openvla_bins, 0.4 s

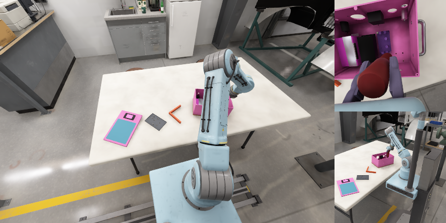R 429 -116 883, -2 20 98, 100 6 1, 34. Base. Camera 1567, 0 -63 -78

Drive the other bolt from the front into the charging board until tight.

128 129 129 128 128 128 0 128 128 128
